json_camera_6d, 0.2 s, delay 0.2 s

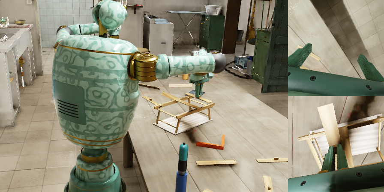R 299 -7 1729, -2 94 34, -76 20 -62, 7. L -187 -224 1944, -2 94 34, -83 -21 52, 110. Base. Camera 1507, 2 -94 -34
{"right": {"position": [0.299, -0.007, 1.729], "rotation": [0.649, 0.270, -0.711, -0.760, 0.203, -0.617], "gripper": 0.007}, "left": {"position": [-0.187, -0.224, 1.944], "rotation": [-0.556, 0.269, -0.786, -0.831, -0.206, 0.517], "gripper": 0.110}, "base": [0.000, 0.000, 0.000]}

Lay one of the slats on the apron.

{"right": {"position": [0.297, -0.007, 1.733], "rotation": [0.649, 0.270, -0.711, -0.760, 0.203, -0.617], "gripper": 0.000}, "left": {"position": [-0.187, -0.224, 1.944], "rotation": [-0.556, 0.269, -0.786, -0.831, -0.205, 0.517], "gripper": 0.110}, "base": [0.000, 0.000, 0.000]}
